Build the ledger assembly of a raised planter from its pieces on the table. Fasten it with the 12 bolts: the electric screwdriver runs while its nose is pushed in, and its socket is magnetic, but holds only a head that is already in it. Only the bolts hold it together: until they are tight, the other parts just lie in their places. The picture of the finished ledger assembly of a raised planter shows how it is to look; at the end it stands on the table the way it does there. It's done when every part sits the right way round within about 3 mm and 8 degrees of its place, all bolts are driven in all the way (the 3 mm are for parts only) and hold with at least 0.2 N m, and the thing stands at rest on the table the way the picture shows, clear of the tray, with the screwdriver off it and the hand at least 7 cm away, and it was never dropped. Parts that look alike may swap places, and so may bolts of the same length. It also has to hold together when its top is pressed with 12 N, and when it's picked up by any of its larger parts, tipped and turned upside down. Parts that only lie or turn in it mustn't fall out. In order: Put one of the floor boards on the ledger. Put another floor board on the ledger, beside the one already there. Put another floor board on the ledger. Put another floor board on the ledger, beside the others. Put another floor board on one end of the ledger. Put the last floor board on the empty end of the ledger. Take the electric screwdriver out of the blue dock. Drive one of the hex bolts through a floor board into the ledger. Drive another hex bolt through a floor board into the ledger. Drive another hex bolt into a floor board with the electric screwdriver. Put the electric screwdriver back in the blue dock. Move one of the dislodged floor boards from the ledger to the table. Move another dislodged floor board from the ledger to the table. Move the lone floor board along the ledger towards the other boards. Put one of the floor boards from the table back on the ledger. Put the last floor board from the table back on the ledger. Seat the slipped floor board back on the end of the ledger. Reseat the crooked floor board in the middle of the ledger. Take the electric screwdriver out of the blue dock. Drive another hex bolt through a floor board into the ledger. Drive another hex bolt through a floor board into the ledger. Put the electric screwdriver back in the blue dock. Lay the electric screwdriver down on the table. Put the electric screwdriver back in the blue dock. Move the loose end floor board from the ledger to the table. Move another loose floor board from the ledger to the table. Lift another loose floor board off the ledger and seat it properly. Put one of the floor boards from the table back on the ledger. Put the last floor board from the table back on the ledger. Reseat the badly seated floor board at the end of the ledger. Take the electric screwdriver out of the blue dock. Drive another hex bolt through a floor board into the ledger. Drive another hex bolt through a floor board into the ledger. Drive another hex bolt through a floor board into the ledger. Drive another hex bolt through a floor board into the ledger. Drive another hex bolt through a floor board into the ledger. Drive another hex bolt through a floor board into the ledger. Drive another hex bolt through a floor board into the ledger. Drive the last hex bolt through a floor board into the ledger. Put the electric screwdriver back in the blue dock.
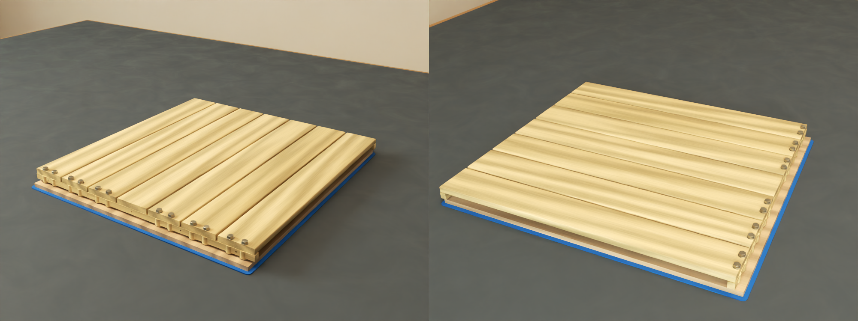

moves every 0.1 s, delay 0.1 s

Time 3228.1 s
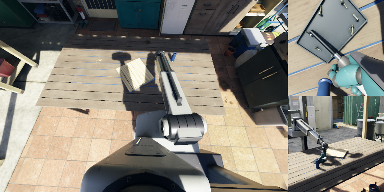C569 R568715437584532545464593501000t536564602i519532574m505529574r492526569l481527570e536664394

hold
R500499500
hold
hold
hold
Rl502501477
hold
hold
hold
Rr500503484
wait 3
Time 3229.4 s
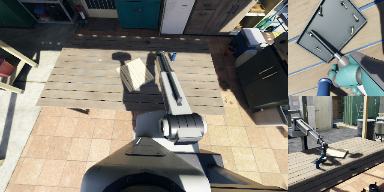C569 R568714437584532545464593501000t536564602i519532574m505529574r492526569l481527570e536663394

Rl501500478
hold
hold
hold
hold
Rr499502484
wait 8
Rl502501477
hold
hold
R501500501
hold
R502499501
R502499501
hold
Rl501500478
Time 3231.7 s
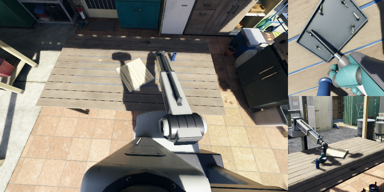C569 R568714437584532545464593501000t536564602i519532574m505529574r492526569l481527570e536663395

hold
hold
hold
hold
hold
Rr500503483
hold
hold
hold
hold
hold
Rl502501477
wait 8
Rl501500478
hold
R501500501
R502500501
Rr499502484
hold
R500499500
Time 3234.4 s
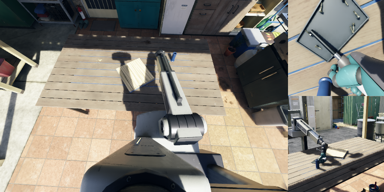C569 R569715437584532545464593501000t536564602i519532574m505529574r492526569l481527570e537664395

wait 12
Rl502501477
hold
hold
hold
hold
hold
hold
Rl501500477
hold
hold
Rr500503483
hold
hold
hold
hold
hold
hold
hold
hold
hold
hold
hold
Rl502501477
hold
hold
hold
hold
hold
R500499500
R500497500
R500493500r499502484l501500478
R500492502500500501500
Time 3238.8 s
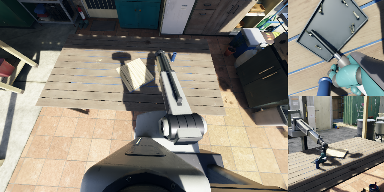C569 R569714437584532545464593501000t536564602i519532574m505529574r492526569l481527570e536662395

R500494506500500503500
R500497509499499505500
R501501509499499505500
R501503507499499503500
hold
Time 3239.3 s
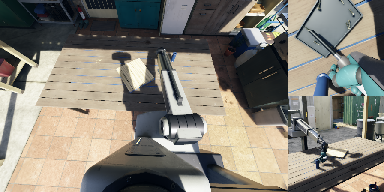C569 R568713441581537545459591500000t536564602i519532574m505529574r491526569l481527570e538660398

R500500500500500501500
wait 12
Rl502501477
hold
hold
hold
Rr500503483
hold
hold
R501500500
R501502500
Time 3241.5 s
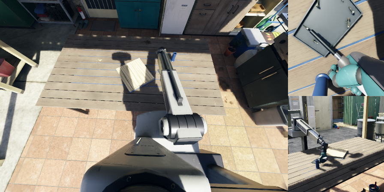C569 R568713441581537545459591500000t536564602i519532574m505529574r492526569l481527570e539660398

R502504500499499501500l501500478
R502504499
R501503499500499501500
R501501499
R501500499
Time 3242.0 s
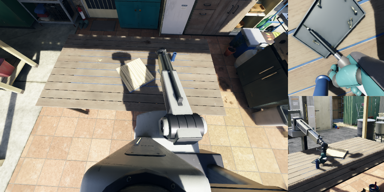C569 R569715441580537546458591499000t536564602i519532574m505529574r492526569l481527570e539662397

R501501500
hold
R500501500
R500501500
hold
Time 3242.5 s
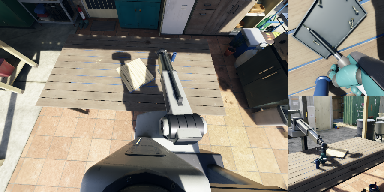C569 R569715441580537546458591499000t536564602i519532574m505529574r492526569l481527570e539663397

R501501500
hold
R501501500
R501501500r499502484
R501502499
hold
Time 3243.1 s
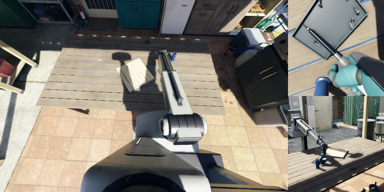C569 R569716440580538546458591498000t536564602i519532574m505529574r492526569l481527570e540663398

R501500500500500500500t498502499
hold
Rt498503499l502501477
Rt498503499
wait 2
Rt498503498i501500500
hold
Rt498504498
hold
Ri500499499l501500478
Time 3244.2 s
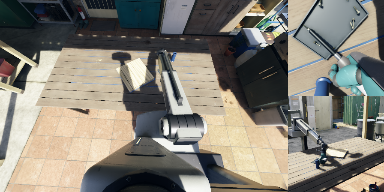C569 R569716440580538546459591498000t534566602i518532574m505529574r492526569l481527570e540663398

hold
hold
Rt498503498
hold
hold
Rt498503498
Rr500503484
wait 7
R500499500r499502484
R500497500
R501496499
R502498498501499501500
R502499497
R502500497
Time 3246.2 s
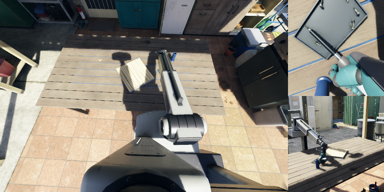C569 R570715440580538547458591498000t534566601i518532574m505529574r492526569l481527570e540662396

R502500498
R501501499t499502499l502501477
R501502499
R501502498500500500500
R502501499501501498500
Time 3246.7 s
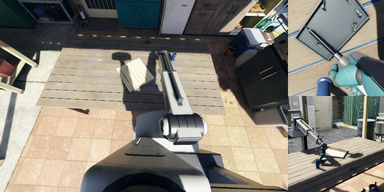C569 R570716439580538547458591498000t534565602i518532574m505529574r491526569l481527570e540663396

R502498499503503494500
R503496499505504490500
R503496498506504489500l501500478
R502496498506505489500
R502495497506505489500r500503484
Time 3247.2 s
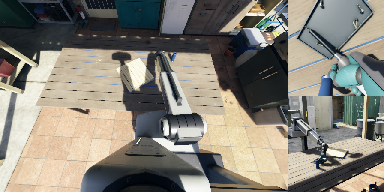C569 R571714438587523543472596507000t534565602i518532574m505529574r491526569l480527570e534667395

R502495497506504488500
R502495497506505488500
R502496498506505489500
R501495497506505488500
R501495497506504488500
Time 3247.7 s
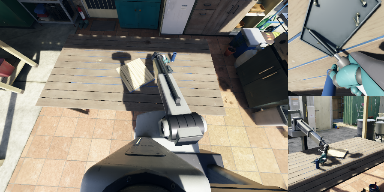C569 R572710437594497534496598519000t534565602i518532574m505529574r492526569l480527570e528673395

R501496497506504489500
R501496497506505489500
R501495497506505488500l502501477
R500495497506504488500
R500496497506504488500
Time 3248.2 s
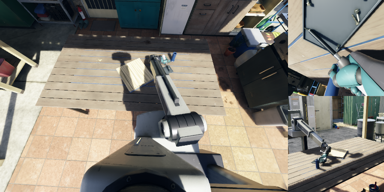C569 R572706436594476525517595527000t534565602i518532574m505529574r492526569l481527570e522681397

R499496497506505488500
R499496498506505489500t499503499
R499496498506505489500
R499496497506505489500
R499498497505504491500
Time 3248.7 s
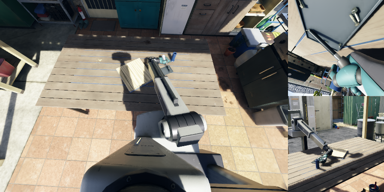C569 R571703433588455514539586533000t535565602i518532574m505529574r492526569l481527570e519690399

R500499498504502495500
R501500500502501499500
Rl501500478
Rt498504498
Rt498504497
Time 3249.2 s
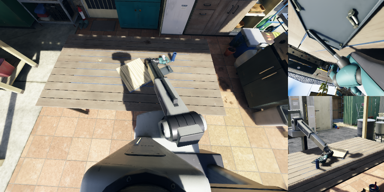C569 R571702433585449510545582534000t534565602i518532574m505529574r492526569l480527570e519692400

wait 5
Rr499502484
hold
hold
Rl502501477
Rt499503498
hold
hold
hold
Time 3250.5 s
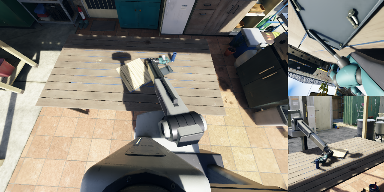C569 R571702433585449510545582534000t535565602i518532574m505529574r492526569l480527570e519692400

hold
hold
Rr500503484
hold
hold
Rt499502499
hold
hold
hold
Rl501500478
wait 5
Rt500503499
hold
hold
Rt499503498
Rl502501477
R501501500
R501500499
R502499499t499503498
R502499500501501500500r500502483
R502498500
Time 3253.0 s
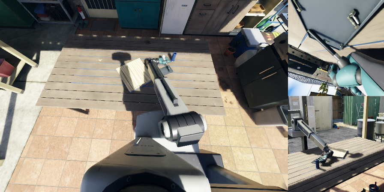C569 R571702432585449510545582534000t535565602i518532574m505529574r492526569l481527570e519692400

R502498499t499503498
R501498499l501500477
R501497499
R501497499
R502498499
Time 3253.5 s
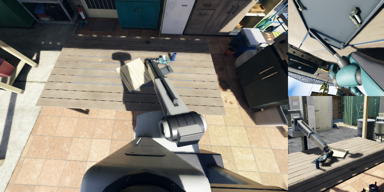C569 R572701432585448509546582535000t535566601i518532574m505529574r492526568l481527570e519691400

hold
R501500499
Rr499502484
hold
hold
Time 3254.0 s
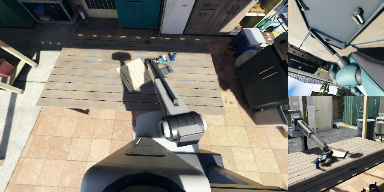C569 R572701431585448509546582535000t535566601i518532574m505529574r492526569l481527570e519691399

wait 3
Rl502501477
hold
Rt499502499
hold
hold
R501499502
R500498503
R499497504
R498495505l501500478
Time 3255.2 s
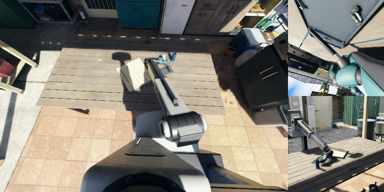C569 R571701432585448509546582535000t535566601i518532574m505529574r492526569l481527570e519691400

R497495505
R496496505
R495497505
R494498507
R493498508
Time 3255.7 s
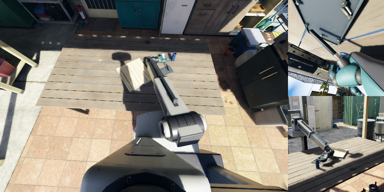C569 R569699435585448509546582535000t535566601i518532574m505529574r492526569l481527570e516689403

R493498508t498501499
R496498505
R499499502
hold
hold
hold
Rt499502500
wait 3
Rr500503484
hold
Rt499503498
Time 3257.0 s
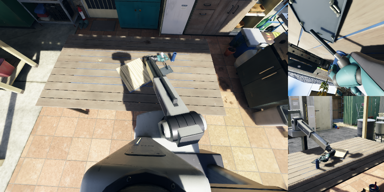C569 R566698437585448509546582535000t536566601i518532574m505529574r492526569l481527570e514689405

hold
hold
hold
Rr499502484l502501477
hold
hold
hold
hold
hold
Rt499503498
Rl501500478
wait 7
Rt500502498
hold
hold
Rt499502499
hold
hold
hold
Rt499501500
hold
hold
hold
R500500501499497503500
R498502502495493508500
R497503503492489511500
R496504503492487512500
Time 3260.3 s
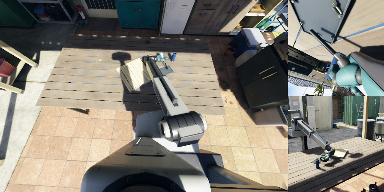C569 R565700438588457520535588533000t536565602i518532574m505529574r492526569l481527570e515685401

R496505502492487512500
R495505501491488512500t498502499r499503484
R495505501491487513500
R495505500492487513500
R494505500492487512500
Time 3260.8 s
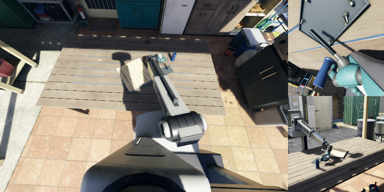C569 R562704440587481546508597524000t535565602i518532574m505529574r491526569l481527570e519675391

R493505499491487512500
R493505498491487512500l502501477
R494505498491487513500t499502499
R494505498491488513500
R493504498491488512500
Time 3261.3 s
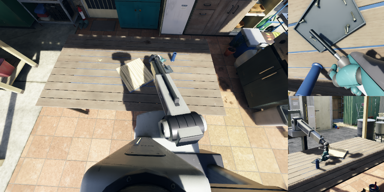C569 R556708440573510567481598505000t535565602i518532574m505529574r491526568l481527570e525666385

R494505497491487512500r500503484
R495506496491487512500
R496504497493491509500
R499501499496496505500
Rl501500478
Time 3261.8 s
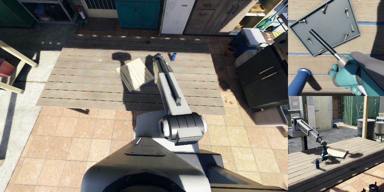C569 R554710439559527576468594491000t535565602i518532574m505529574r492526568l481527570e532661382

hold
hold
hold
hold
hold
hold
Rr499502484
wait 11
Rr500503484
hold
hold
hold
Rl502501477
Rt500502499
hold
hold
hold
hold
Rt499502499l501500478
Rr499502484
hold
hold
hold
hold
Rt498503499
hold
hold
Rt499502499
hold
R501500496
R502501491r500502483
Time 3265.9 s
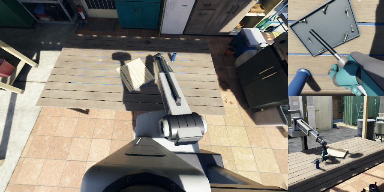C569 R554711438559528576467594491000t535565602i518532574m505529574r491526568l481527570e533661382

R503501488t499502498
R503501488
R502500492
R501500498
hold
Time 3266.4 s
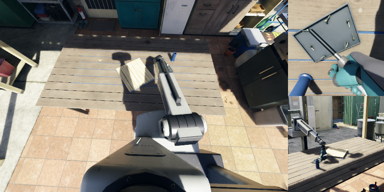C569 R555711433559528576467594491000t535566601i518532574m505529574r492526568l481527570e533661377

hold
hold
hold
hold
Rt498501500
hold
hold
hold
Rt499502499
hold
hold
hold
hold
hold
Rl502501478
hold
hold
hold
hold
hold
hold
Rl501500478
hold
hold
hold
Rt500502499r499502484
hold
hold
Rt499502499
hold
hold
hold
hold
hold
hold
hold
hold
hold
hold
Rr500502483
hold
Rt498502499
hold
hold
hold
hold
hold
hold
Rl502501478
hold
hold
hold
hold
hold
hold
Rl501500478
hold
Rt499502498
hold
hold
Rt499502499
hold
hold
Rt499501500
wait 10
R501499500
R501494500
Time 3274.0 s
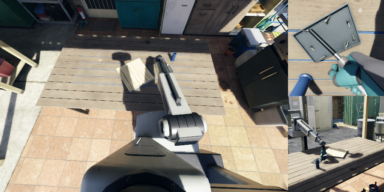C569 R555711433559528576467594491000t535565601i518532574m505529574r492526568l481527570e533661377

R501488500500500501500r499502484
R505482502501503502500
R510479504503508504500
R515477504504513507500
R518475504505515508500
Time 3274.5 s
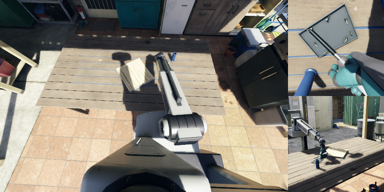C569 R560700434567529569460592501000t535565601i518532574m505529574r491526568l481527570e536653379

R520474504505516508500
R521474503505516508500
R522475503505516509500
R521477502505517509500l502501478
R522480501505517508500t500502500
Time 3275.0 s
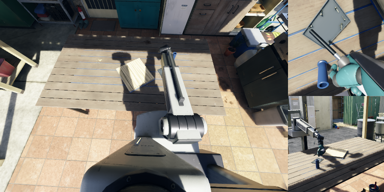C569 R571687435580535549449583524000t535565602i518532574m505529574r491526568l481527570e543641383

R523483500505516508500
R523488498505516508500
R523491496505516508500r500502483
R522494494505517508500t499503498
R521497493504517509500
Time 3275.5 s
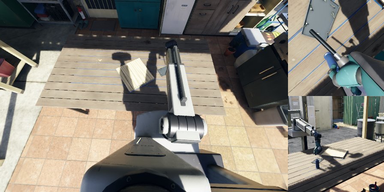C569 R583683432585543529448573545000t536565603i518532574m505529574r492526568l481527570e552635384

R519499492504516509500l501500478
R519501492504516508500
R519502491504517508500t498502498
R518502490503517509500
R516503489503516509500
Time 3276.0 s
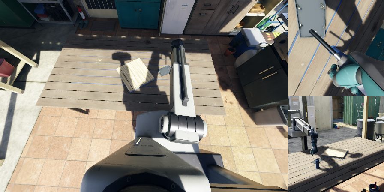C569 R593684427583556506455561565000t535566601i518532574m505529574r492526568l481527570e562633384

R514504489503516508500
R513505488503517508500
R512505487503517509500
R512506486502517509500
R511507486502517508500
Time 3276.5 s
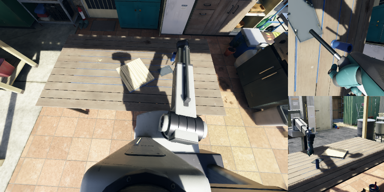C569 R599687419571568484469550581000t535566601i518532574m505529574r492526568l481527570e570633382

R510507485501517508500
R508507484501517509500
R506507484501517509500t499501500
R504508484501517508500
R502509483501517508500
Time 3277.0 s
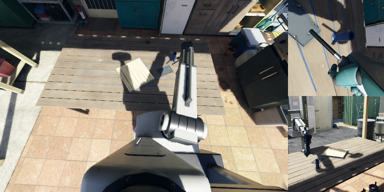C569 R603693408550579465492545589000t535565602i518532574m505529574r492526568l481527570e576635379

R501509483500517508500
R501509483500517508500
R500508484500517509500
R498508484499517509500
R496509486499517508500
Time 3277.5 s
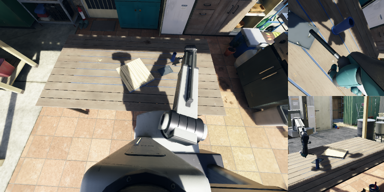C569 R602698399526585453511545588000t535565602i518532574m505529574r492526568l481527570e582637375

R494508485499518508500l502501478
R493507484498517509500
R492507485498517508500t499502499
R491507485497517508500
R490505486497517509500
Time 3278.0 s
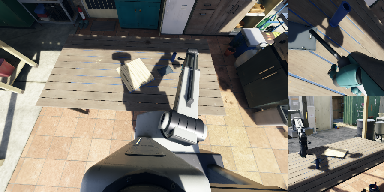C569 R596702390493584446534553578000t535565602i518532574m505529574r492526568l481527570e585640371

R489505488497516509500
R488504490496516508500
R487503491496517508500r499502484l501500478
R486502491496517508500
R486502492495516509500
